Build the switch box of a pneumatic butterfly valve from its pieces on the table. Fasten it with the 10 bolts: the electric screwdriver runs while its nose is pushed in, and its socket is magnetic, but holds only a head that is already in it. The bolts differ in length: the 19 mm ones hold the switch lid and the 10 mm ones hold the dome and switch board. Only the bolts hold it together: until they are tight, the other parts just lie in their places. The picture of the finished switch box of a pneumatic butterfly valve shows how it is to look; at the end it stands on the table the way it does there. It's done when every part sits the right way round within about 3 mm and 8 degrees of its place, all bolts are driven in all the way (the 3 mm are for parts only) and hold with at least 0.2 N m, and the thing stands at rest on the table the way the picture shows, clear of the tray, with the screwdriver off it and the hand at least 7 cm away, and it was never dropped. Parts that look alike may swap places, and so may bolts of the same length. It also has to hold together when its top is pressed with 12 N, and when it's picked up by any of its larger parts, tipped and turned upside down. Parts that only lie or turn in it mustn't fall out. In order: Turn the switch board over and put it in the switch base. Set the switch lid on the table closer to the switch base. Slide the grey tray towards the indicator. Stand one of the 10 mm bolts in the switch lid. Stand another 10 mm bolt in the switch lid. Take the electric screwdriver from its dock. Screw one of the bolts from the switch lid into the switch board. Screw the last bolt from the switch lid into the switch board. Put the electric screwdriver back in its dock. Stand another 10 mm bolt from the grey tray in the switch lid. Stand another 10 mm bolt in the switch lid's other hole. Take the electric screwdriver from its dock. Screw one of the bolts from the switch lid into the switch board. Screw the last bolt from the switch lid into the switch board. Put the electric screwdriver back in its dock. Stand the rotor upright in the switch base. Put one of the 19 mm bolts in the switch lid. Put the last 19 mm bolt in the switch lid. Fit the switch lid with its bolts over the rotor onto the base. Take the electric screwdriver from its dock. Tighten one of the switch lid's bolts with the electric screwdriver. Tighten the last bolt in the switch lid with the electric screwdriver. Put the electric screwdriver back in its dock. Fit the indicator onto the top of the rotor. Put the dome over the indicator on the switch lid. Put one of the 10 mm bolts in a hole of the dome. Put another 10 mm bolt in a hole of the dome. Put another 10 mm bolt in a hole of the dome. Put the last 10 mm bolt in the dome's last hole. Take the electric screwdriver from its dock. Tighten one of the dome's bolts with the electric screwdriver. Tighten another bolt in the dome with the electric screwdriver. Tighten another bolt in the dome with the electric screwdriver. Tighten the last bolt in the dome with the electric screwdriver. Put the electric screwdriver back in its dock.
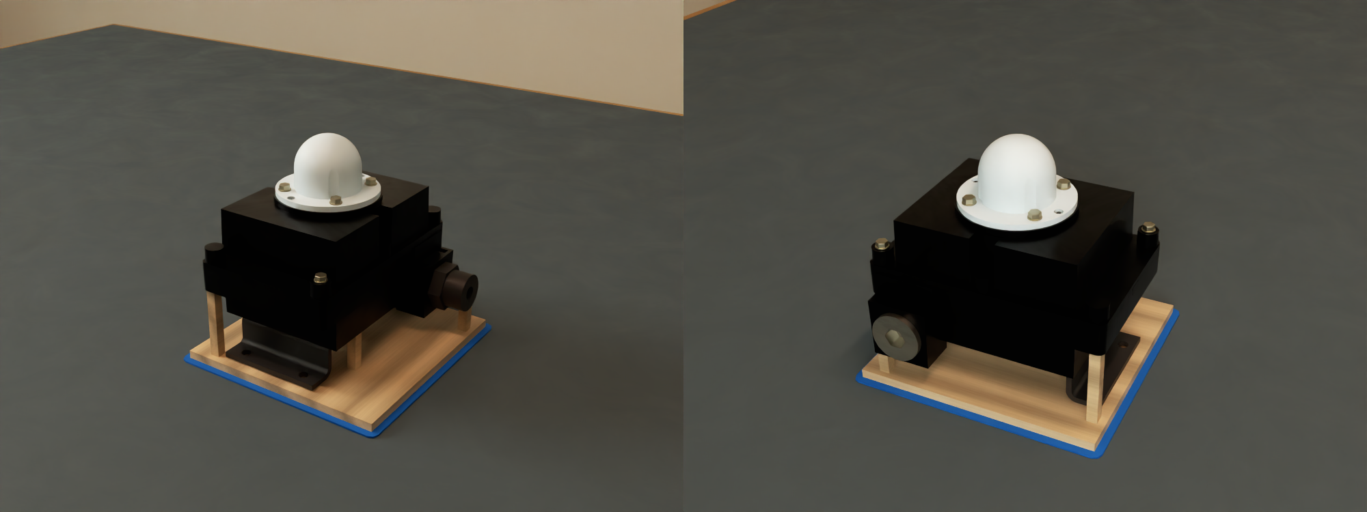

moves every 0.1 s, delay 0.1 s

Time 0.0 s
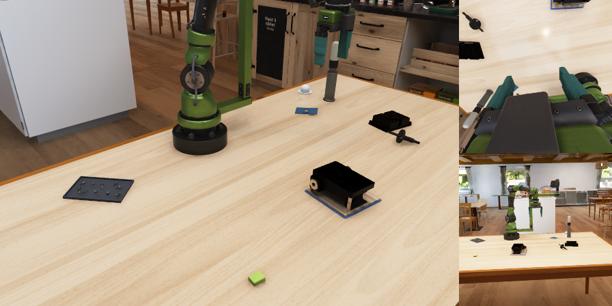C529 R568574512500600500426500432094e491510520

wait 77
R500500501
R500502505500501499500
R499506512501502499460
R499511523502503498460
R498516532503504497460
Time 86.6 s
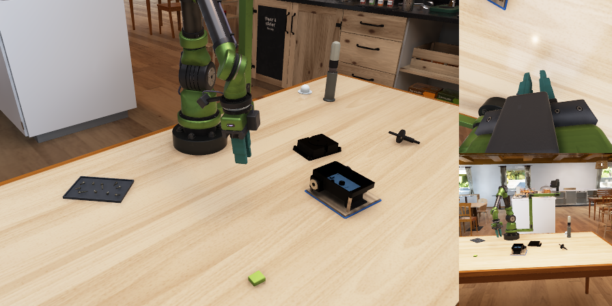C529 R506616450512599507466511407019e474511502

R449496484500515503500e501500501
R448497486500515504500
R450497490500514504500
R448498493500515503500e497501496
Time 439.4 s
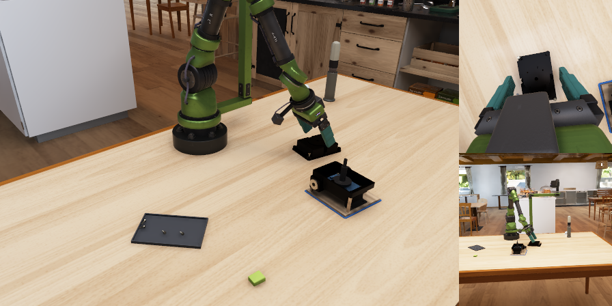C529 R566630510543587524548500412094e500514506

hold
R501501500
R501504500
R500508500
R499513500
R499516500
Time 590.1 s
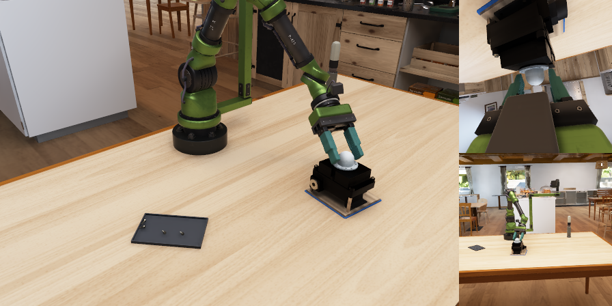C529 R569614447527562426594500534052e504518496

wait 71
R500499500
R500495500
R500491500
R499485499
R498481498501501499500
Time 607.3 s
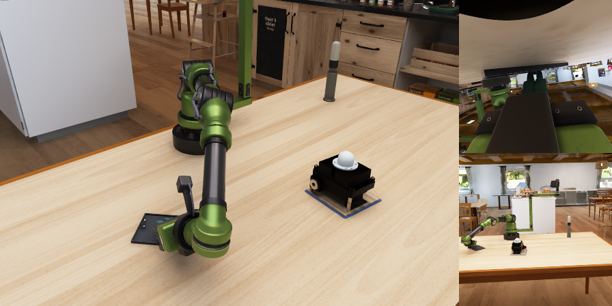C529 R466635413449550570419500442006e492580445

R520482508496498492500
R527482512495497489500
R534485515493497486500
R538487516492496484500e496452520
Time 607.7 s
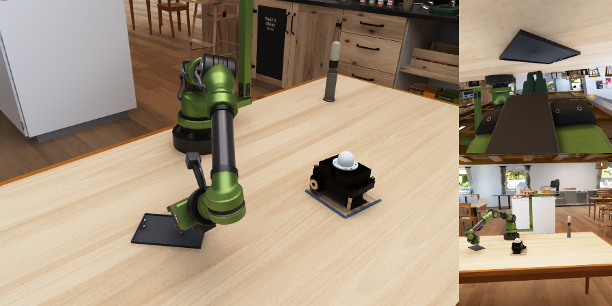C529 R475628417455561565422508438006e494563449

R541488516492496483500
R541488516492496484500
R541489516492495484500
R541489516491494484500
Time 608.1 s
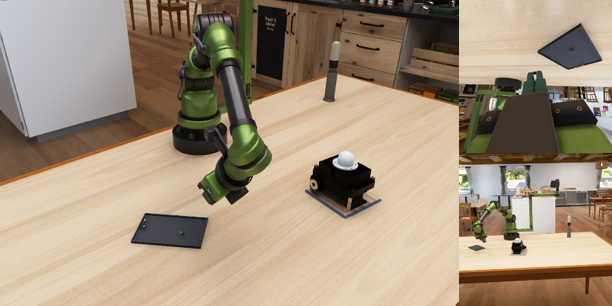C529 R492623424467578554429518432006e492544458

R542490516490494484500
R543491515490494485500
R542491514491494485500
R542491514490494485500
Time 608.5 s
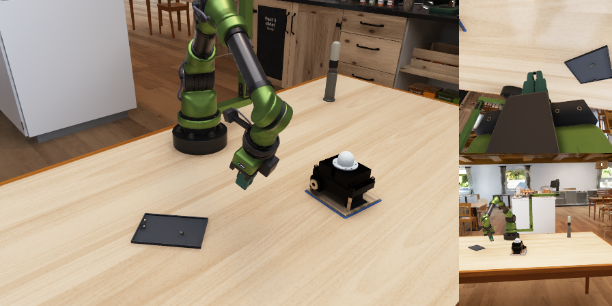C529 R511619431483590540441523422006e491531469

R542492515489493486500
R542493516489493486500
R542494516489493486500
R543494516489493487500
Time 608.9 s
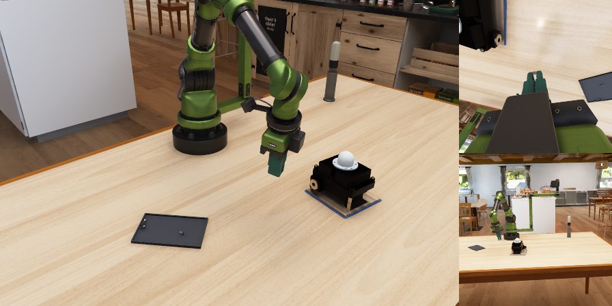C529 R529616438500597524454521414006e491523479

R542493516488493487500
R540492516487493487500
R540494517488493488500
R538497516488494489500
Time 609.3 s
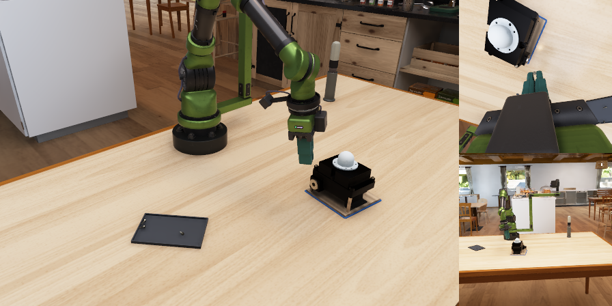C529 R547613445517598507467512406006e490518489

R532500512490495491500
R523503508492496493500
R514504505495497496500
R506505503
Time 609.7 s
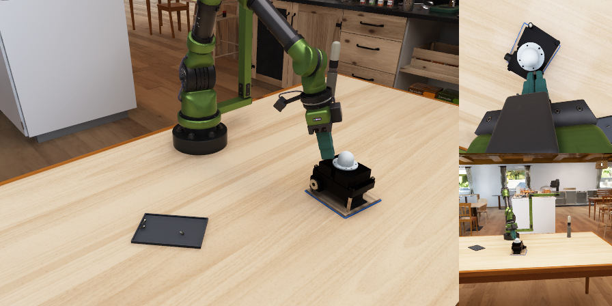C529 R559613450529596495475503403006e492516493

hold
R500502500500500499500
hold
hold
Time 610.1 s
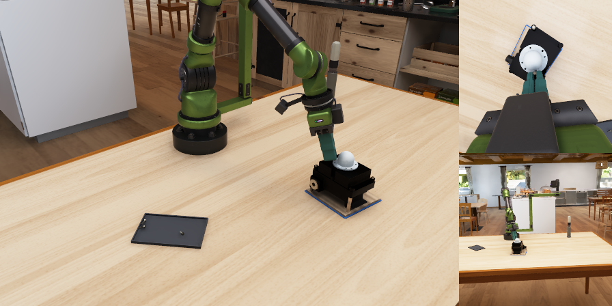C529 R560615451530595495476502403006e492516493

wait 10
R500501499
R500502499
R500502499
R500502499
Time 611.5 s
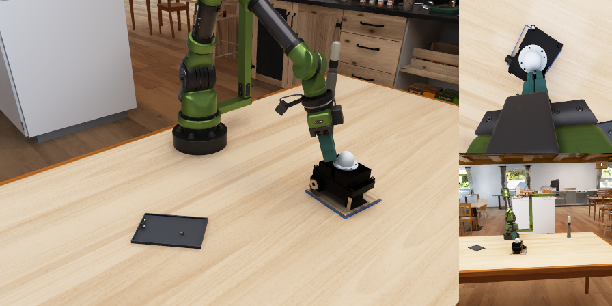C529 R560615451530595495476502403006e492516493

R500502500
R500502500
R500502501
hold
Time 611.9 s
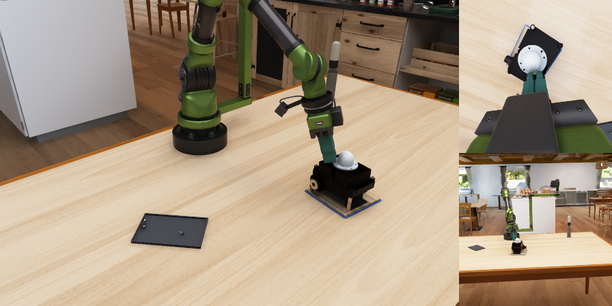C529 R560616450530595495476502403006e492516492

R500501501
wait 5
R500501500500500500506
hold
hold
